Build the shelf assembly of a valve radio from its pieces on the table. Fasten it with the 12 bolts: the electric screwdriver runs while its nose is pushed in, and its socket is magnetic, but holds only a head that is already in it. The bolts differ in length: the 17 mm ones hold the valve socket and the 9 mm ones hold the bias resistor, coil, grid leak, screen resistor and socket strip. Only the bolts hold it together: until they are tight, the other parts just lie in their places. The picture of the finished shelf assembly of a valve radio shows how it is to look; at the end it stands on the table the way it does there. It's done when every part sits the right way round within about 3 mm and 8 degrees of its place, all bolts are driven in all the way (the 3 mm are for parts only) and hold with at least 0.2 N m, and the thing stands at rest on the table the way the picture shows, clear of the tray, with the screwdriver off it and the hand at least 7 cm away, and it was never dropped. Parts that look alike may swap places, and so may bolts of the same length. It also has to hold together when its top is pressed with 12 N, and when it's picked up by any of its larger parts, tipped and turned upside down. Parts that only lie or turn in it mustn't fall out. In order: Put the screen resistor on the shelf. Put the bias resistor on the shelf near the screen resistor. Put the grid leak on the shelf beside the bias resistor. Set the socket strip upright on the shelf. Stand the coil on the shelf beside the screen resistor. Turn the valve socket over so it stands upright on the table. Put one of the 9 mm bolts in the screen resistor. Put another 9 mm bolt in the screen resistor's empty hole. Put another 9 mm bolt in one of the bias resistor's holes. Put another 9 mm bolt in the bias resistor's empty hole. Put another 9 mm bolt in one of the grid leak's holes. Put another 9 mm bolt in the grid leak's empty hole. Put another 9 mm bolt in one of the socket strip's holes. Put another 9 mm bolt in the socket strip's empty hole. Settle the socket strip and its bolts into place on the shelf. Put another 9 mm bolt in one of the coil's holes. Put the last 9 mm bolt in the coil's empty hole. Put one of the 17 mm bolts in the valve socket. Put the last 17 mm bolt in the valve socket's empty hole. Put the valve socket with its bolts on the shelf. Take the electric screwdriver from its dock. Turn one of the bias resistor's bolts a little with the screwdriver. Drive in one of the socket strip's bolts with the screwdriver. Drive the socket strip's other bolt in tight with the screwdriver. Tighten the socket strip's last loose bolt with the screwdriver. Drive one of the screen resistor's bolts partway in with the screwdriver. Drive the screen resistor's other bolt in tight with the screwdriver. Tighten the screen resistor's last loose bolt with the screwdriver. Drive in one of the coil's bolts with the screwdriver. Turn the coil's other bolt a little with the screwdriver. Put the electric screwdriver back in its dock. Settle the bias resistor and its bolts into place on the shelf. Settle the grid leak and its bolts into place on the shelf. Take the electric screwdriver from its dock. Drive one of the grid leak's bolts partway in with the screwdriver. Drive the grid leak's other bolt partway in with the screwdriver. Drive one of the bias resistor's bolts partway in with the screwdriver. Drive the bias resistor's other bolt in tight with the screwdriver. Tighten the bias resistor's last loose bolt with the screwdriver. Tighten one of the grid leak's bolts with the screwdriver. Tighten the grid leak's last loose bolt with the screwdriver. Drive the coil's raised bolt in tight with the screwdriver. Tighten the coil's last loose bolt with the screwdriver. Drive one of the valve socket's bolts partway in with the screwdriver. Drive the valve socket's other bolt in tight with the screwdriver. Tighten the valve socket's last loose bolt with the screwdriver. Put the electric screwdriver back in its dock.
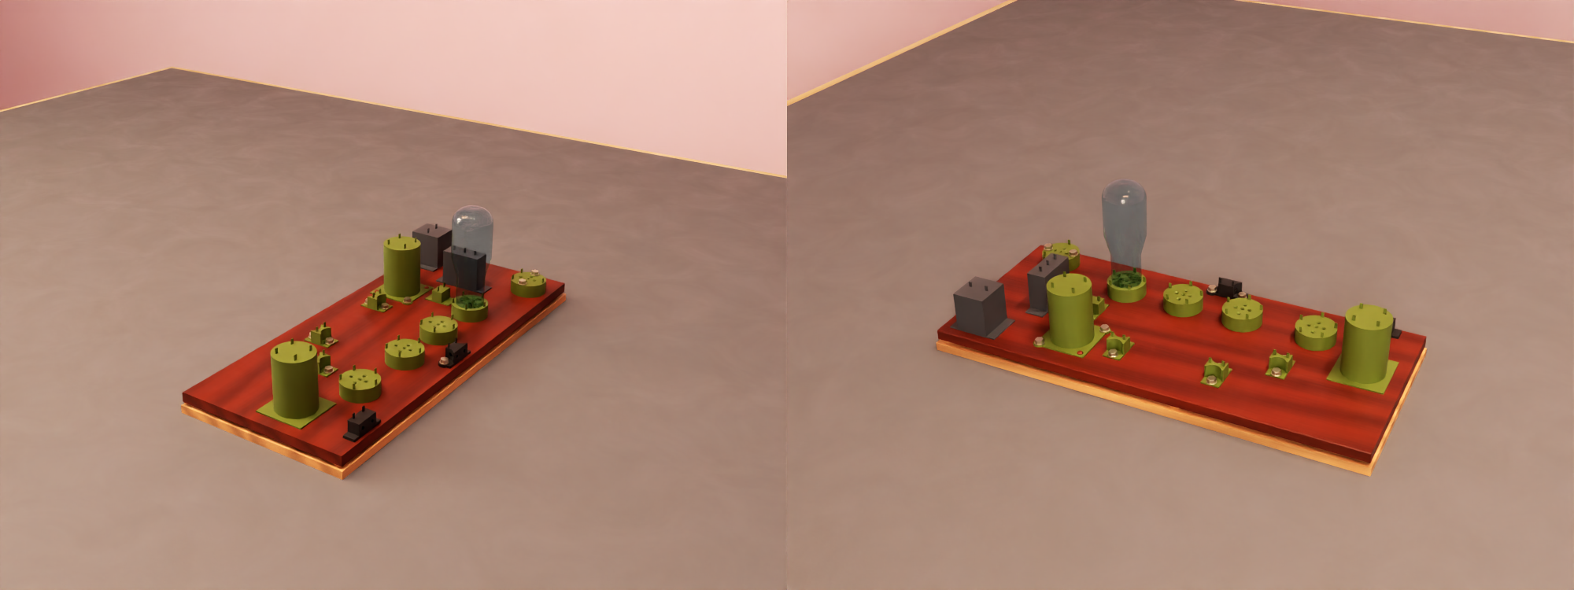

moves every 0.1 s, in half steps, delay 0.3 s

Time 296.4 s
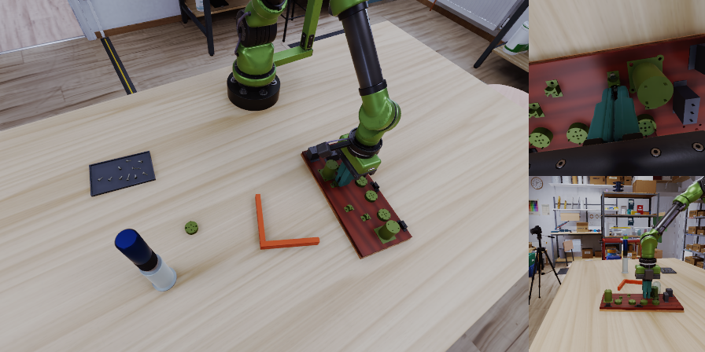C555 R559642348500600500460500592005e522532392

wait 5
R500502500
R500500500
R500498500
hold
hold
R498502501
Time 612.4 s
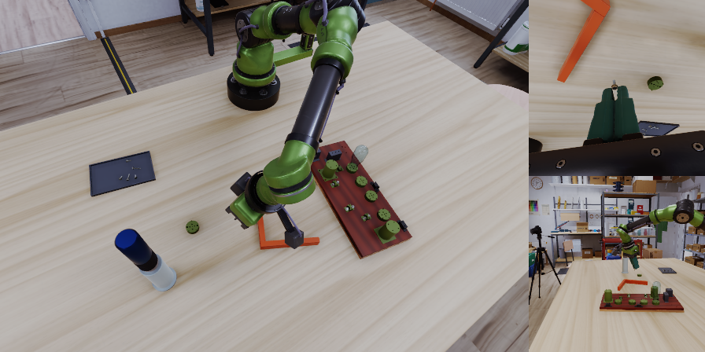C555 R498627317467591523440498420005e535556376

R593498524
R591498525499498498500
R591498528497498499500
R593500533
R591504537499498498500
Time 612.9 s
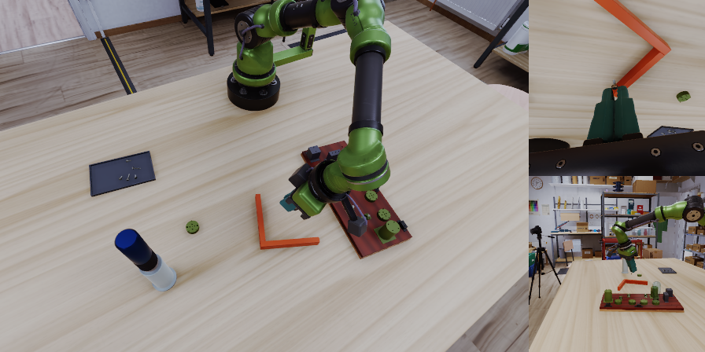C555 R523626322467592521442498419005e545555384

R586506540
R584508545499498498500
R586508549
R584512550499498498500
R581516552497498499500
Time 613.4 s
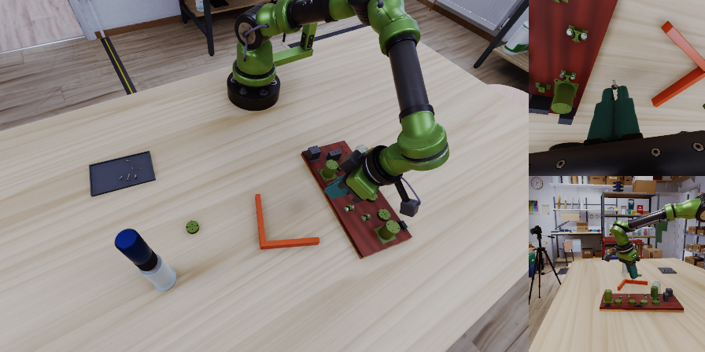C555 R548626331467593519443497418005e553555394

R571520550497498499500
R559524545
R545526537
R535524526500498500500
R522520515
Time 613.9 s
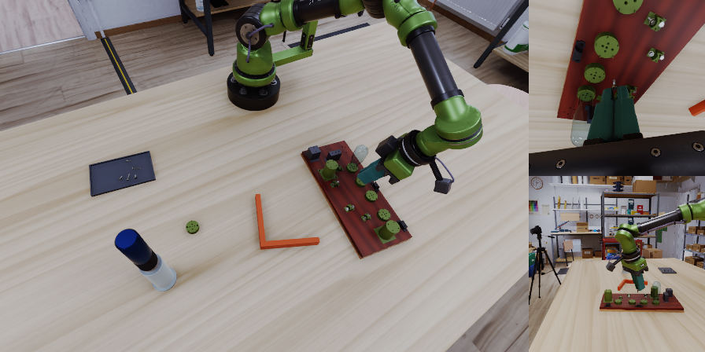C555 R569631345468593516445496417005e561556405

R511516508
R504512503
hold
hold
hold
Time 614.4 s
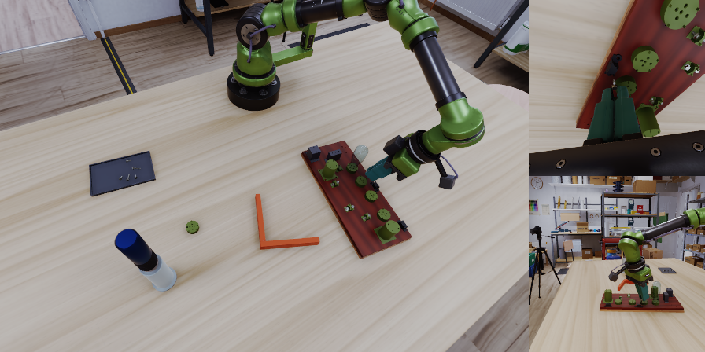C555 R576636350467593516446495416005e564559409

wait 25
R503504501499500498500
R505508502
R505508502
R503508501
R500508500
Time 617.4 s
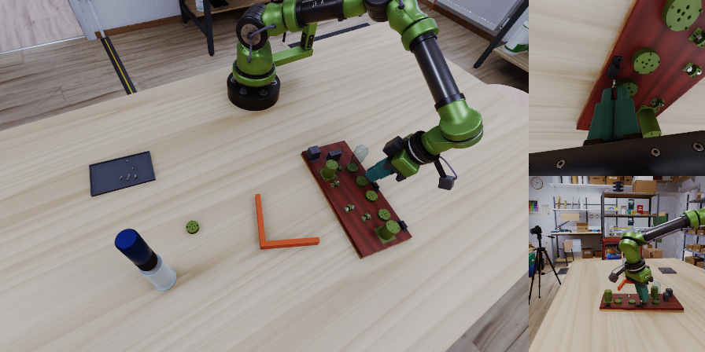C555 R576637350468593516446496416005e564559409

hold
R500504500
R500506500
hold
hold
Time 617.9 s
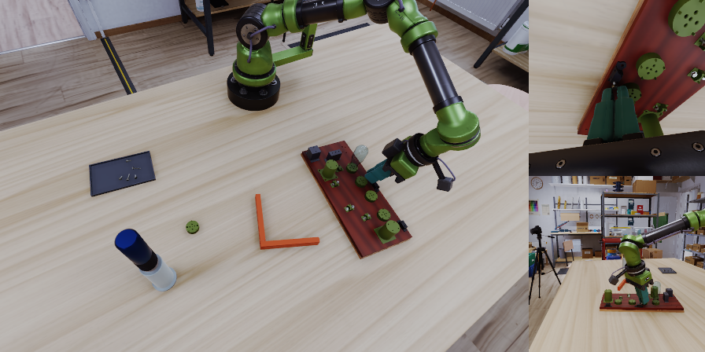C555 R577639350468594516446496416005e565560409

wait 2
Re496494497
hold
R500500500
R500496500
R500490500
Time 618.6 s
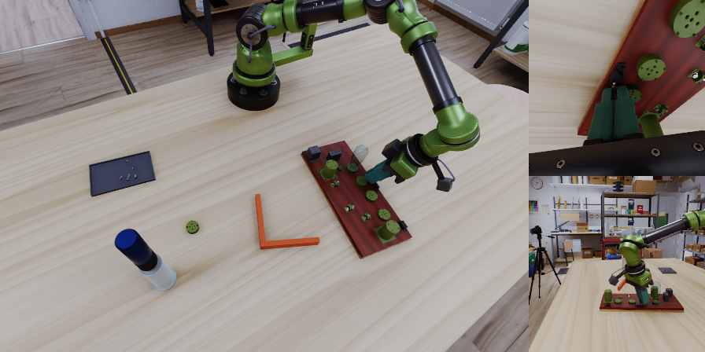C555 R577639350468594516446496416005e565560408

R500486500
R500490500
hold
hold
hold
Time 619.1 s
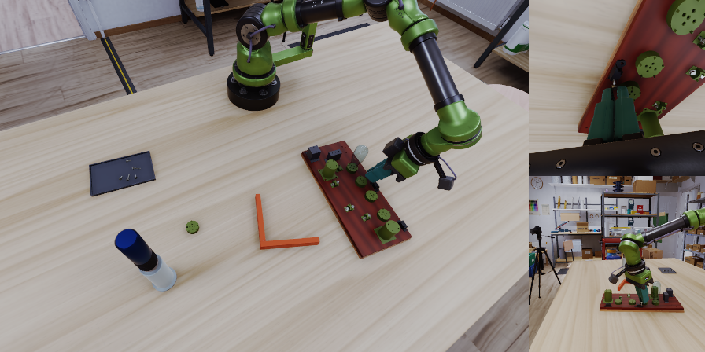C555 R577638350468594516446496416005e564559408

hold
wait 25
R500504500500498500500
R498508501
R498510501
R500508500
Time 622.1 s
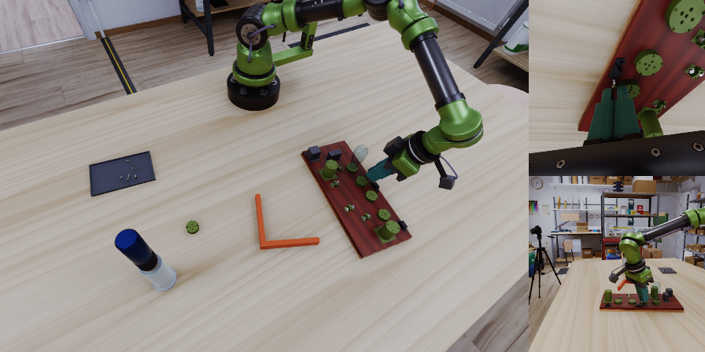C555 R577637350468594516446496416005e564559408

R500506500
R500504500
R500504500
R500504500
hold
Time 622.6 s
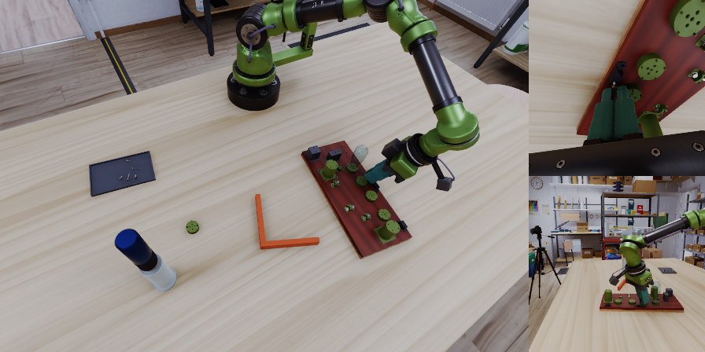C555 R576639350468593516446496416005e564560408

hold
hold
hold
Re495494496
hold
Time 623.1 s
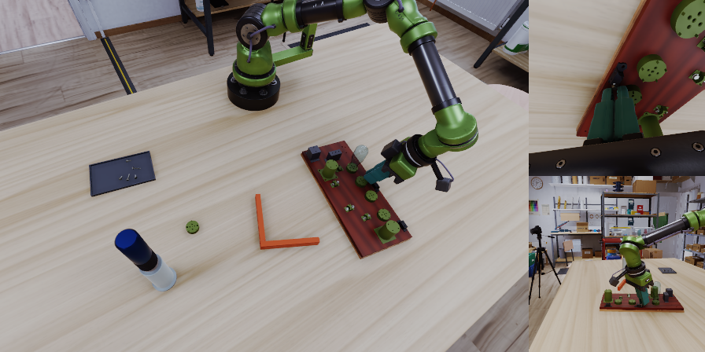C555 R576640350468593516446496416005e564560408

hold
R500500500498500501505
hold
hold
hold
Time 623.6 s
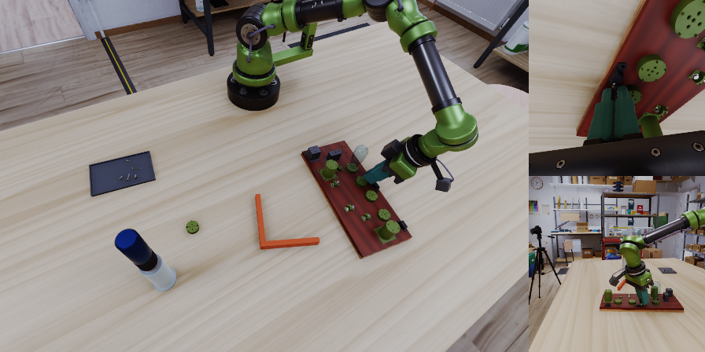C555 R576640350468594515446496416005e564559408

hold
R500498500
R500496500
R500494500
R500494500
R500490500
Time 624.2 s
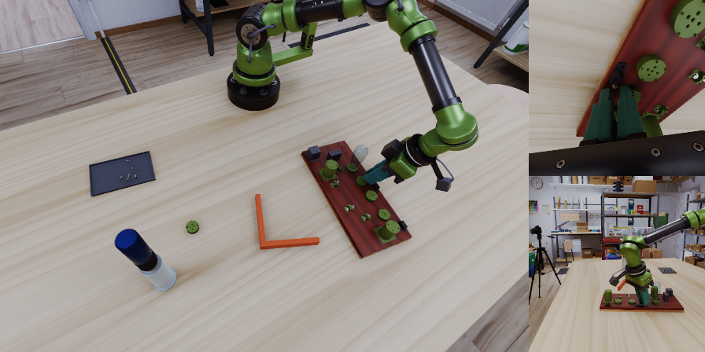C555 R576640350468593515446495416010e564559408

R500488500
R500492500
hold
hold
hold
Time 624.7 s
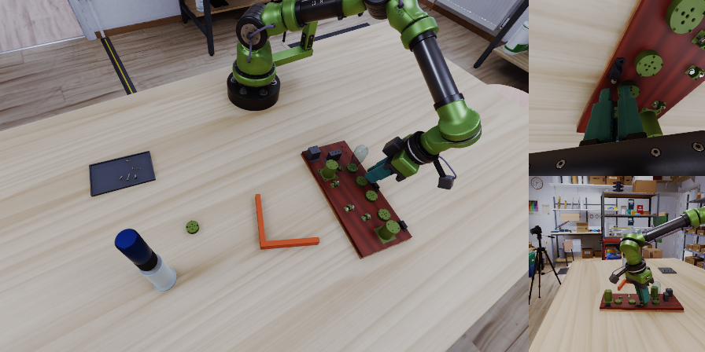C555 R576637350468594515446495416010e563558408

Re494494494
hold
hold
hold
hold
hold
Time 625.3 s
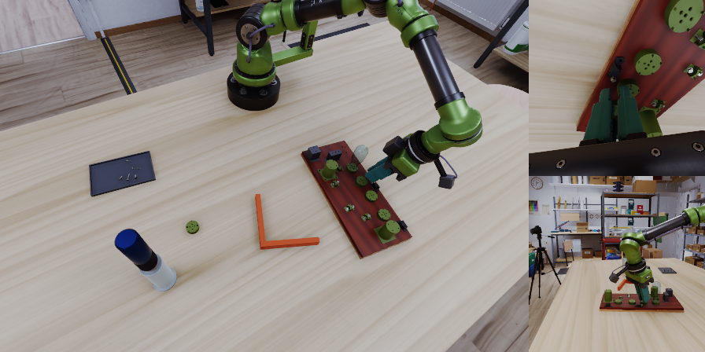C555 R576637350468594515446495416010e563557408

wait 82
R500492500500494500500
R500484500499486498500
R501482497501474497500
R502486495500460496500
R503492494500446496500
R503496494500438496500
R505498493499434494500
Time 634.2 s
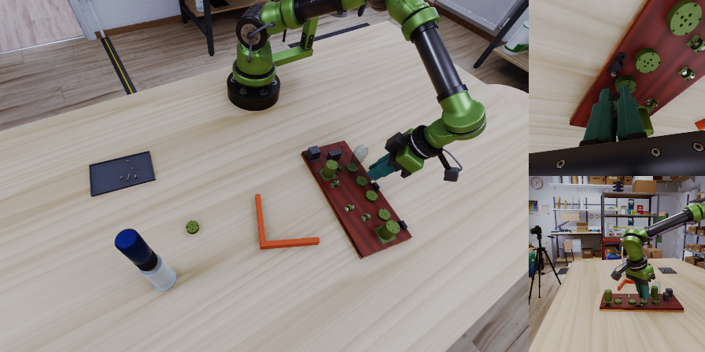C555 R576634350467594510459496409010e562555409

R508498493499434494500
R506498494502434495500
R507498496502432495500
R507500496502432495500
R507500496504434495500
